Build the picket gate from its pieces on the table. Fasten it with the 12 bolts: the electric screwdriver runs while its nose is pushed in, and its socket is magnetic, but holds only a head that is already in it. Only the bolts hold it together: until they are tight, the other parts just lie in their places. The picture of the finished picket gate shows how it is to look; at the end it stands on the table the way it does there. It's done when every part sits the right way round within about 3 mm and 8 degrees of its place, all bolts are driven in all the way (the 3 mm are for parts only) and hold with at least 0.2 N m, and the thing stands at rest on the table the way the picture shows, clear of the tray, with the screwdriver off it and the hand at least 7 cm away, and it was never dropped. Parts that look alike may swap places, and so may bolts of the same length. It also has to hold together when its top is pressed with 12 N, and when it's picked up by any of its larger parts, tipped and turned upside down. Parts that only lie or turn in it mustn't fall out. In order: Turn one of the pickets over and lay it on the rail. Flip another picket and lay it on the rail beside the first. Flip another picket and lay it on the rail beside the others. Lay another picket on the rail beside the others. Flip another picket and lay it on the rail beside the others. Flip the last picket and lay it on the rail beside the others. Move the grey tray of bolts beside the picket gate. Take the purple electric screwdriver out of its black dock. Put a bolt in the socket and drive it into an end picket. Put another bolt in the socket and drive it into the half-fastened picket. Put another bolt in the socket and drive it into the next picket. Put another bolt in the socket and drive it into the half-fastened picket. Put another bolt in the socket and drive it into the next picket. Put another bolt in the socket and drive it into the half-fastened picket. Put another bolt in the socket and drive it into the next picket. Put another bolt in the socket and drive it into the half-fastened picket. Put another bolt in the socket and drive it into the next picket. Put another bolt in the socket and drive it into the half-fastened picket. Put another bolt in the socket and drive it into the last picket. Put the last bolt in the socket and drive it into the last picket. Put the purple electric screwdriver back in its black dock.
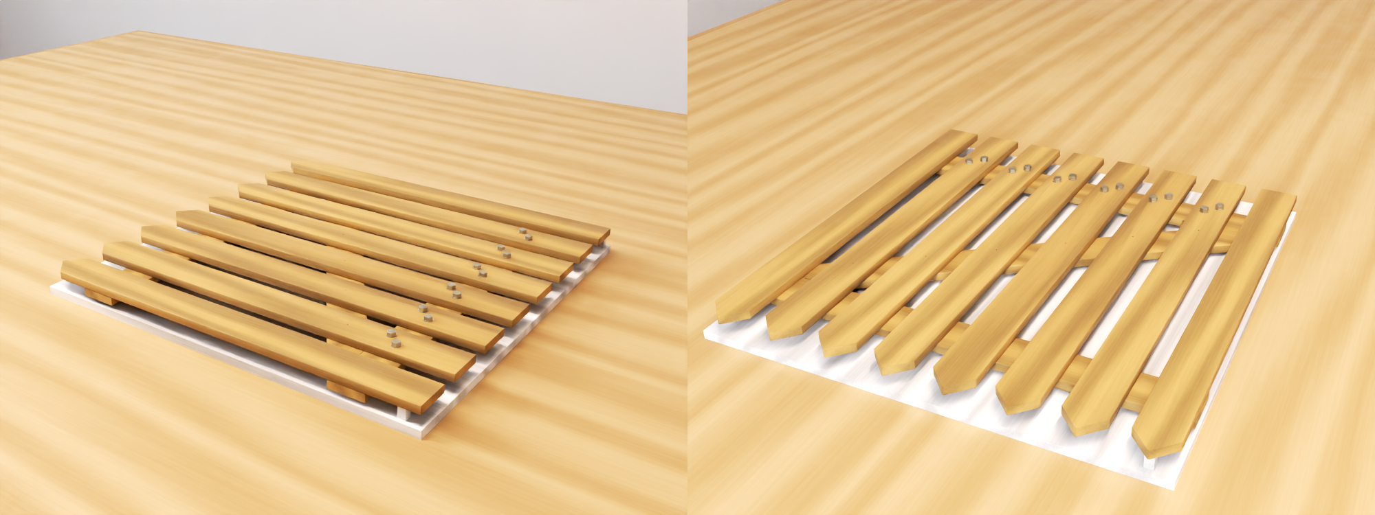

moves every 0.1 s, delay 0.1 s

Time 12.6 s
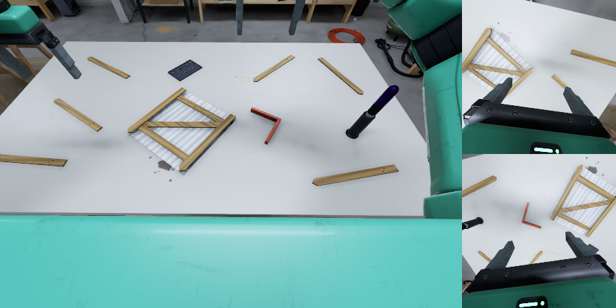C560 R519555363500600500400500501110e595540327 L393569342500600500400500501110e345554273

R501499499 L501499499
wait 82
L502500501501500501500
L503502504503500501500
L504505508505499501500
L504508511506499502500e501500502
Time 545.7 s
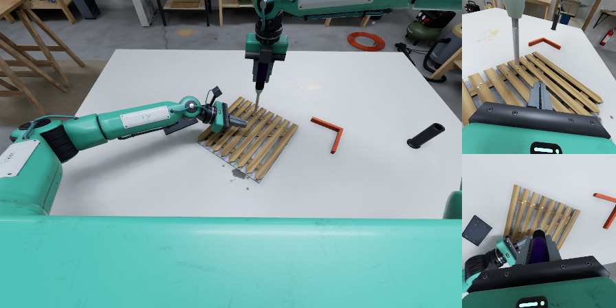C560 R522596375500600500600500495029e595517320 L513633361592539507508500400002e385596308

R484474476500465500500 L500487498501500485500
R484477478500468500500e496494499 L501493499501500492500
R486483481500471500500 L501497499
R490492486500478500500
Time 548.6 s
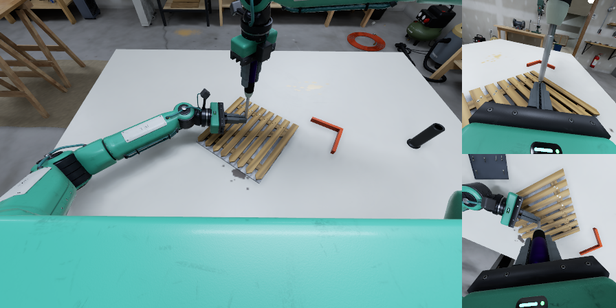C560 R513588361500600500577500563029e595516320 L513627361598516508508500400002e386612298

L500498499
hold
hold
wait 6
R500500498501503499500
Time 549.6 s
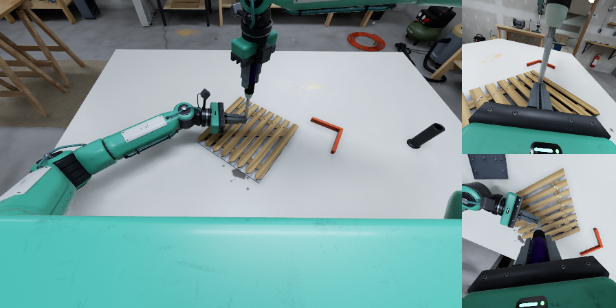C560 R513589361499600500577501563029e595517320 L513627361598517508508500400002e386612299

R501500498501509499500
R500499499500521500500e495494499
R500499499500532500500
R499499499500538500500
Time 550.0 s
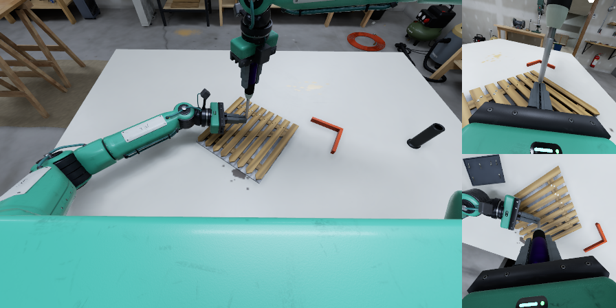C560 R513589361500600500586500551029e595515319 L513627361598517508508500400001e386612299

R499499499500540500500
R500499499500540500500
R500499499500540500500e491489497
R499499499501541500500
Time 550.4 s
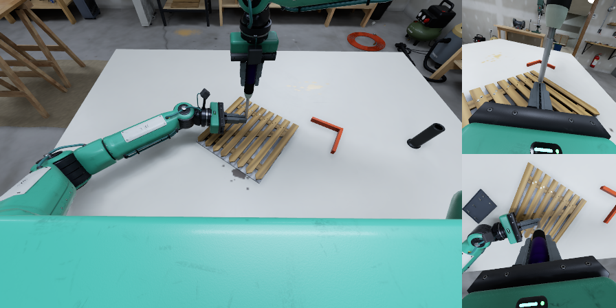C560 R513589361500600500600500497029e592511318 L513627361598516508508500400002e386612298

R499499499501539500500
R499499499500533500500
R500499499500525500500
R501500499500514500500
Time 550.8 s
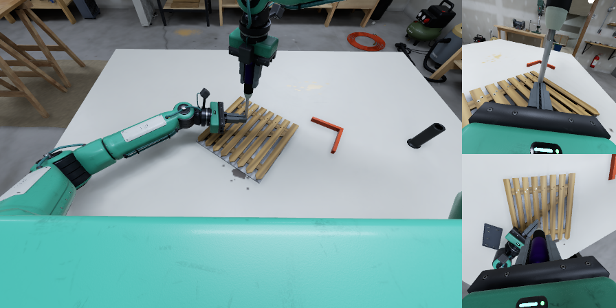C560 R512589361501600500584499445029e589506316 L513627361598516508508500400001e386611299

hold
hold
hold
R500499499
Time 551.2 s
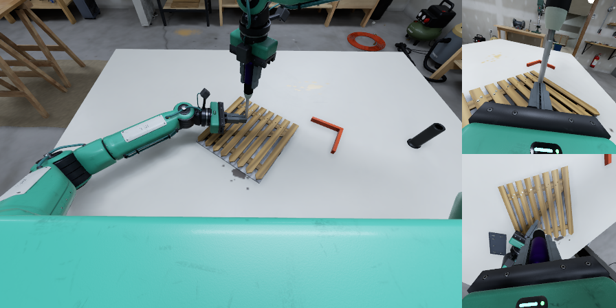C560 R512589361501600500576499435029e589505316 L513627361598516508508500400001e386612299

hold
hold
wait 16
L500499499500500500514
hold
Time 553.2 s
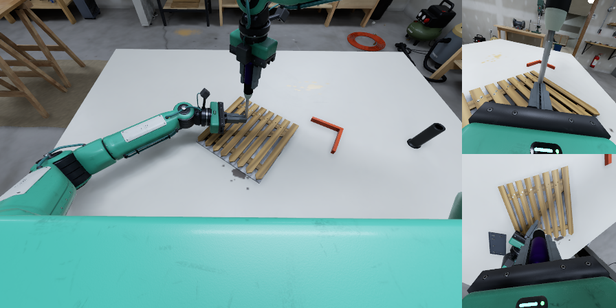C560 R512589361501600500576499435029e589505316 L513627361598516508508500400001e386611299

hold
hold
hold
L498499498
L494499498
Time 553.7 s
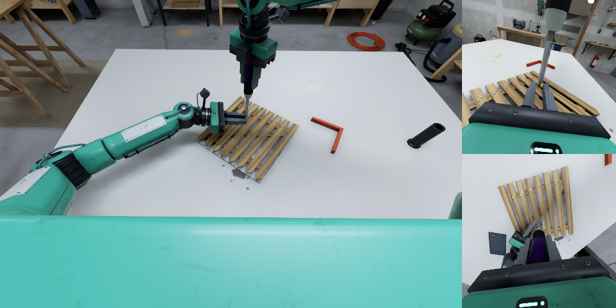C560 R512589361501600500576499435029e589505316 L513627361598516508508500400015e386612298

L487498498500500501500
R501499500 L480497499499500502494
R503501506 L471499502496499507500
R507505513 L465503505493498512500
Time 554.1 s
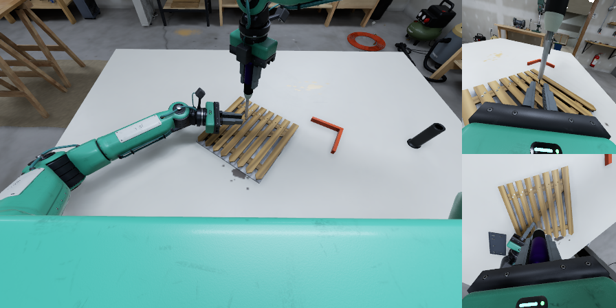C560 R512589361501600500576499435029e589505316 L508626360598518508508500400008e382610297

R514510522 L461507508489497518500
R521515530 L458513510485496523500e479444516
R524517536 L457514512482493525500
R524518538 L459513513480489525500
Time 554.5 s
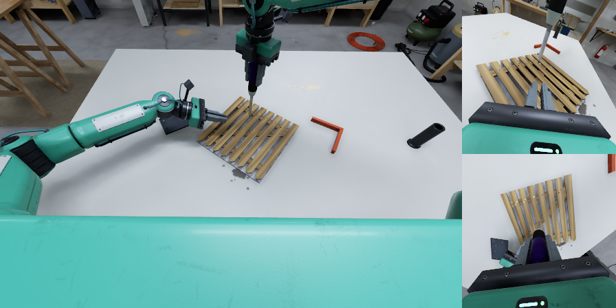C560 R518594370501600499576499435029e590510319 L492630364591541508514487402008e372592300

R520517532501500500500 L462512511479486523500
R516515523 L465510510479483521500
R510510512 L466510509480481520500
R505506505 L466509509481480520500
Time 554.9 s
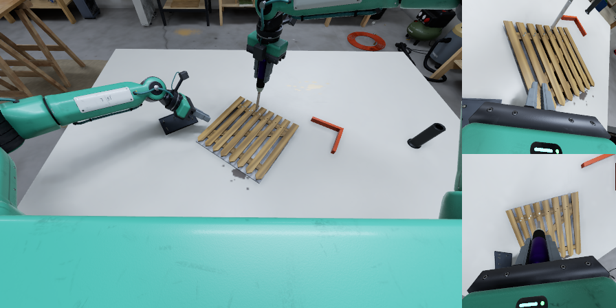C560 R526602384501600500576499435029e590519322 L475635369571570506540467414008e369573305

L467508509482478520500
L469507508484476519500
R500498499 L470507507486474518500
L472507507487473517500
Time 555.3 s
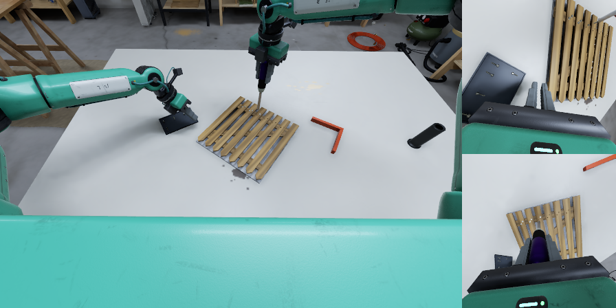C560 R527604385501600500576499435029e590520323 L461639373547588504573464442008e371562309

L474507507488472516500e514484512
L475506507490471515500
L476505506492470514500
R501499498 L476504505493470514500
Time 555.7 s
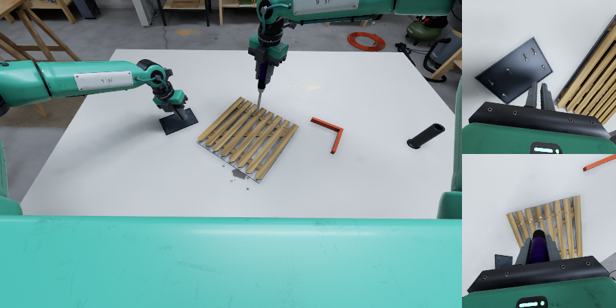C560 R527604385501600500576499435029e590520323 L450643376524597502596476483008e375556312

L478503506495472513500
L482502505497476512500
L487502503499482509500e512494508
Re496501501 L492500502499489506500
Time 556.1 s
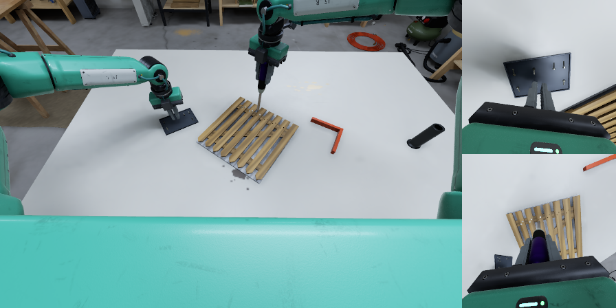C560 R527605385501600500576499435029e590520323 L440645379506600500597494524008e379552315

L496499500500494503500
L499498499500498501500
hold
hold
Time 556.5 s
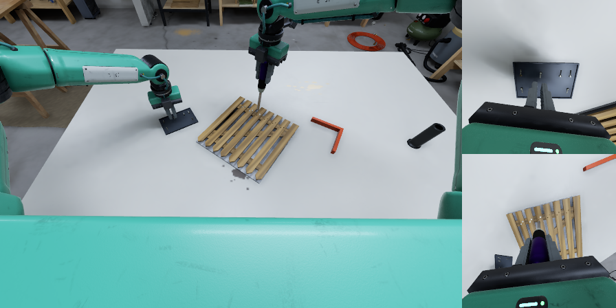C560 R527604385501600500576499435029e590520323 L438645380500600500594500534008e381550317

hold
hold
hold
hold
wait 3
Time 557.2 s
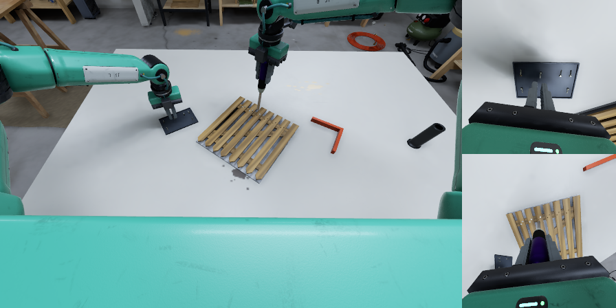C560 R527604385501600500576499435029e590520322 L438645380500600500594500534008e381550317

hold
hold
hold
hold
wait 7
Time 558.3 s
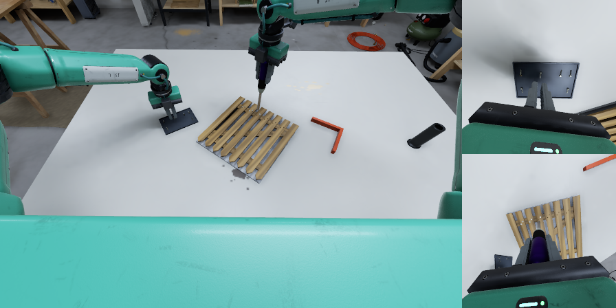C560 R527604385501600500576499435029e590520322 L438645380500600500594500534008e381550317

hold
hold
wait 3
R500501499 L500501501500498500500
R500505499 L499505503500496500500
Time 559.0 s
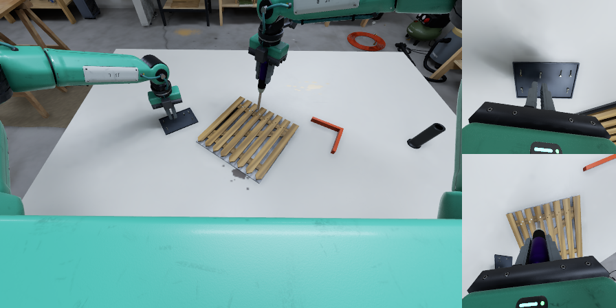C560 R527604385501600500576499435029e590520322 L438645380500600500594500534008e381550317

R501509499 L499509504500495500500
R501512499 L499511504500495500500
R501510499 L500510502500496500500
R500507499 L500508500
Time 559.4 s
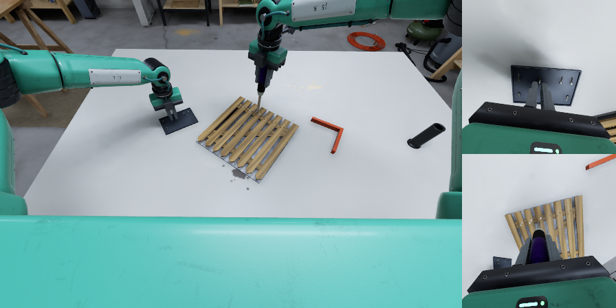C560 R527609385501600500576499435029e589521323 L437650382500600500591500541008e383552318

R500502499 L500505499
R500500498 L500503499
hold
L501500499
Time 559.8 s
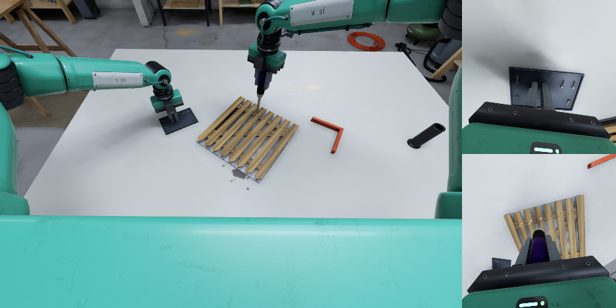C560 R527610385501600500576499435029e589523324 L437652382500600500591500542008e384554318

hold
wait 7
R501499499 L500499499500500500503
R500500499 L500498499500500500503
R500501499 L500498499501500500489
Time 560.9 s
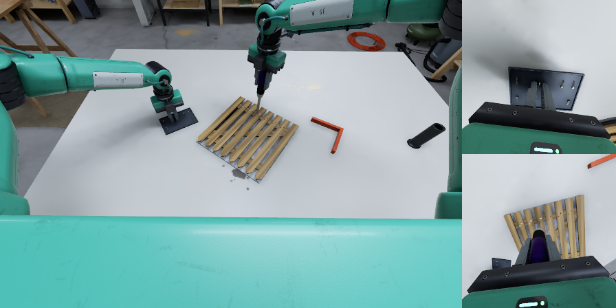C560 R527611385501600500576499435029e589523324 L437652382500600500591500542011e384554318

R500501499
R501502498
R500501498
R500500499 L500497499
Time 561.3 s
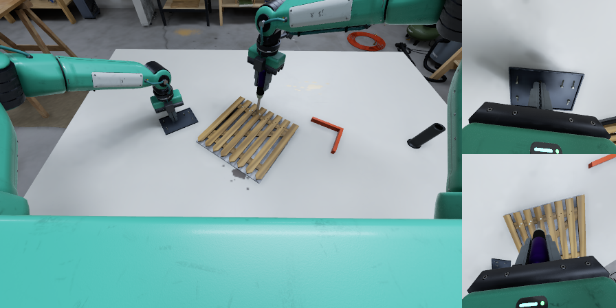C560 R527612385501600500576499435029e589523324 L437652382500600500591499542002e383554318

R500500499 L500493499
L500489499
L501484500
L501484500
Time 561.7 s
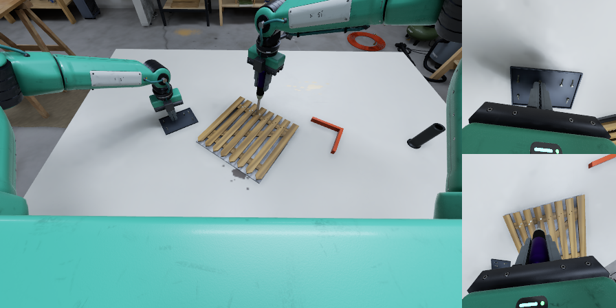C560 R527612386501600500576499435029e589523324 L437650382500600500591499542002e383553318

L501490500
L500497499
hold
hold
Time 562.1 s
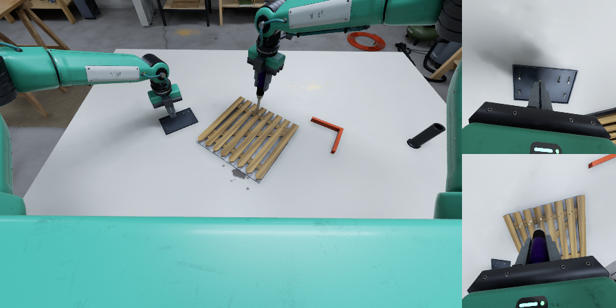C560 R527612386501600500576499435029e589524324 L437646382500600500591499542002e382551317

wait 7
L502499499
L506498498500504500500
L512497496500509499500
L521497492500516497500
L530498489501522495500
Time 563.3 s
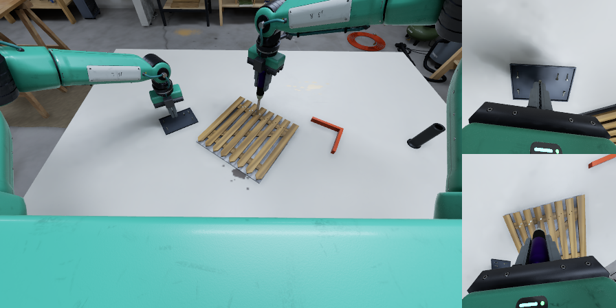C560 R527612386501600500576499435029e589524324 L440646382501600500593499536002e383551318

L538498488502528494500
L543497488503532493500
L545497487504533491500
L544497486506532490500
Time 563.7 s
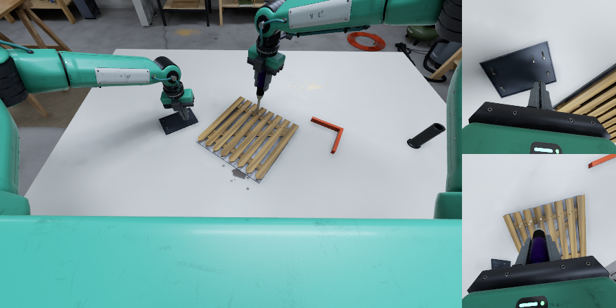C560 R527612386501600500576499435029e589524324 L454645377509600501600491498002e386553320

L543498485507531489500e505510503
L542498486508531488500
L542497488509530487500
L544496488511530487500
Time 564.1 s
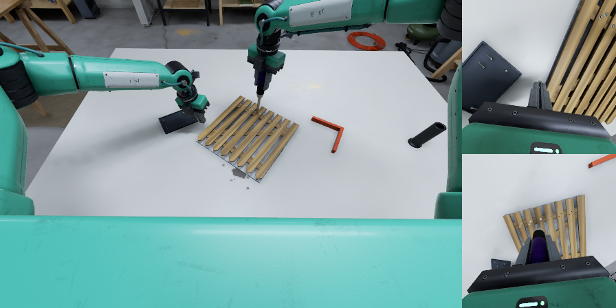C560 R527611386501600500576499435029e589523324 L472643372525597502586479453002e388555321

L544497487513529486500
L544497486514528486500e507518502
L542495488515527485500
L541494489516526484500
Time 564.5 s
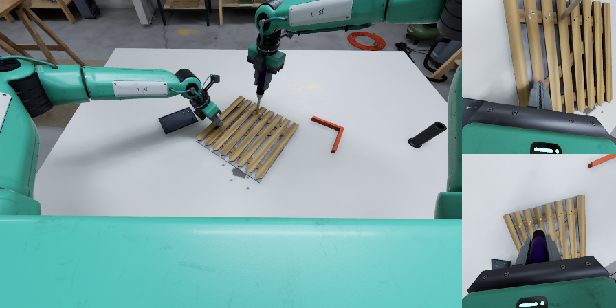C560 R527611386501600500576499435029e589523324 L491643367544590504553478418002e389563321

L538497489517523484500
L535498490517519485500
L527501491514515489500
L519504493510510492500
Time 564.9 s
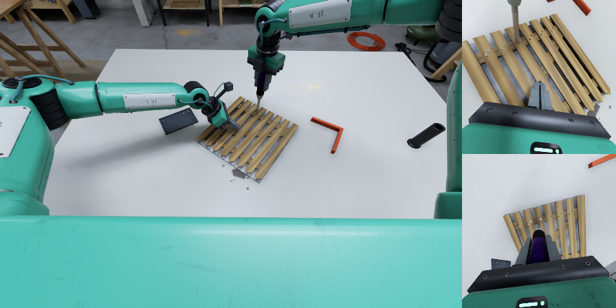C560 R527612386501600500576499435029e589523324 L507642363564576506518492402002e391573321

L509504497505505495500
L503504498
hold
hold
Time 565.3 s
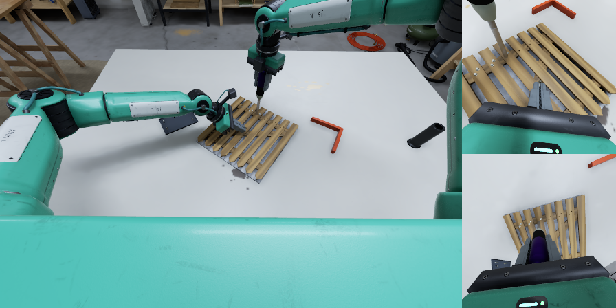C560 R526612386501600500576499435029e589523324 L512644361571570506508500400002e392579320

hold
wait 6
L500500499
R500501499 L500501500
R500503499 L500503500
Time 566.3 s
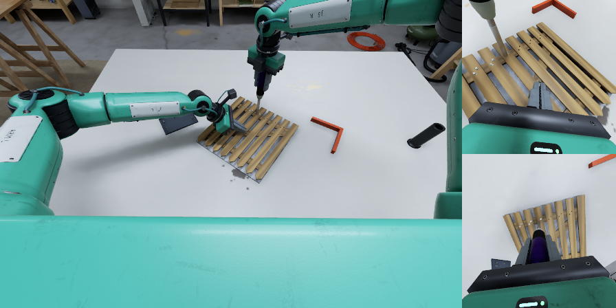C560 R526612386501600500576499435029e589524324 L512644361571571506509500400002e392579320

R500505499 L500504499
R501505499 L500505498
R501505499 L500504499
R500506499 L501502499
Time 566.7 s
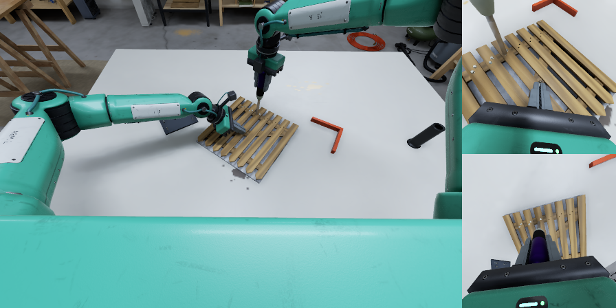C560 R527613386501600500576499435029e589524325 L512646362571570506509500400002e393580320

R500506499 L501503499
hold
hold
hold
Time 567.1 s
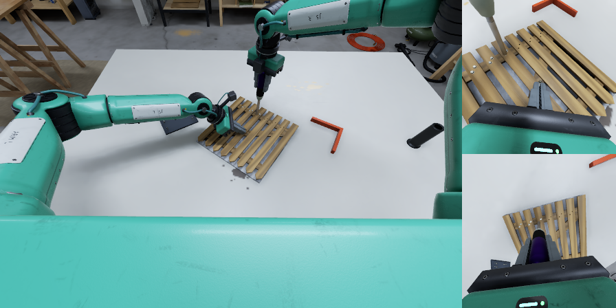C560 R527613386501600500576499435029e588525325 L512646362571570506509500400002e393581320

hold
hold
hold
hold
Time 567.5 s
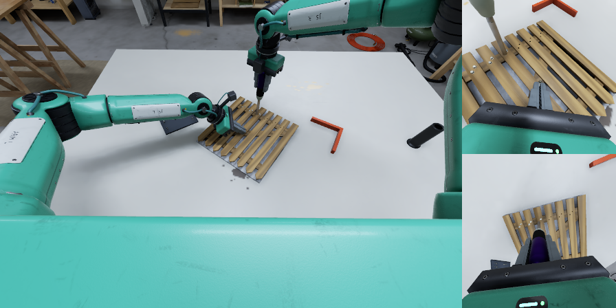C560 R527613386501600500576499435029e588525325 L512646362571570506509500400002e393581320

R500505499
hold
R500506499
hold
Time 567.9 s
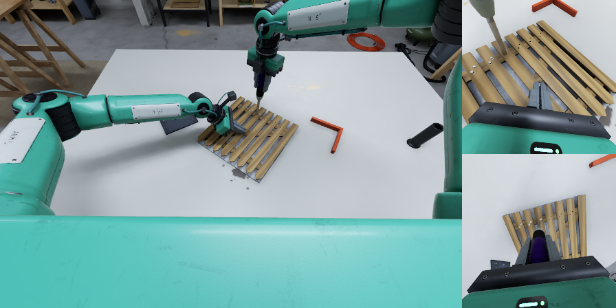C560 R526613386501600500576499435029e588525326 L512646362571570506509500400002e393581320

hold
hold
hold
hold
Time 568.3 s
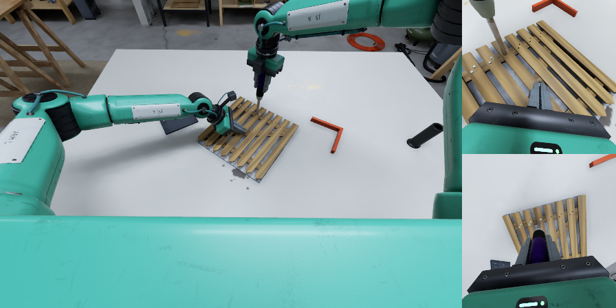C559 R526613386501600500576499435029e588525326 L512646362571570506509500400002e393581320

R501506499
hold
hold
R500506499
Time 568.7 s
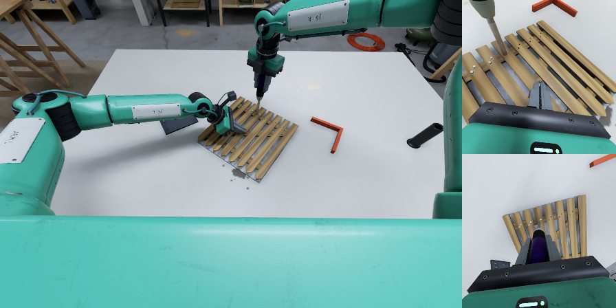C559 R527614386501600500576499435029e588525326 L512646362571570506509500400002e393581320

hold
hold
R501506499
hold
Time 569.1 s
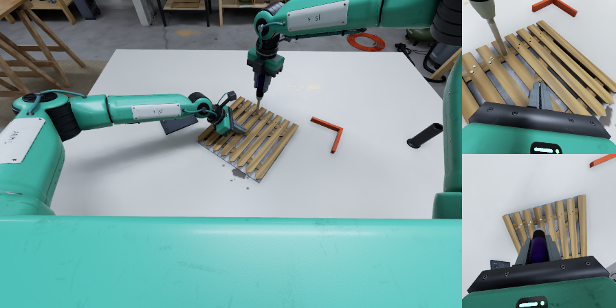C559 R527614386501600500576499435029e588525326 L512646362571570506509500400002e393581320

hold
R500506499
hold
hold
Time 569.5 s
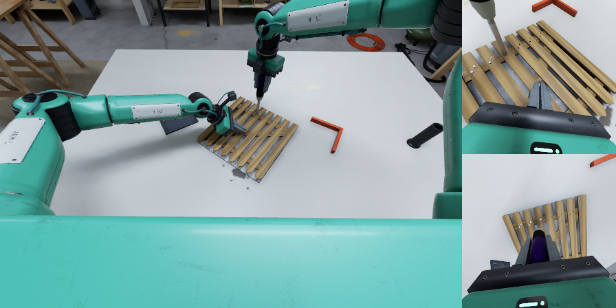C559 R527614386501600500576499435029e588525326 L512646362571570506509500400002e393581320

R500506499
hold
hold
hold
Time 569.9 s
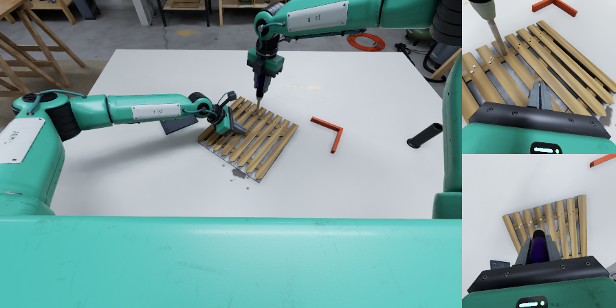C559 R526614386501600500576499435029e588525326 L512646362571570506509500400002e393581320

R500506499
hold
hold
R500506499
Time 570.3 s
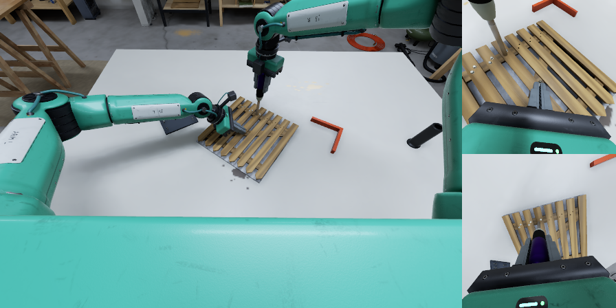C559 R526614386501600500576499435029e588525326 L512646362571570506509500400002e393581320

hold
hold
hold
hold
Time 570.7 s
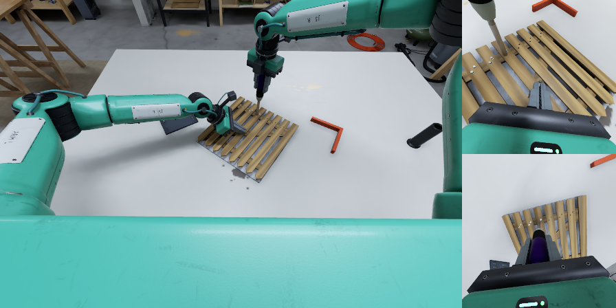C559 R526614386501600500576499436029e588525326 L512646362571570506509500400002e393581320

hold
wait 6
R500504498500499501500
R500502499500497501500
R500500499500496501500
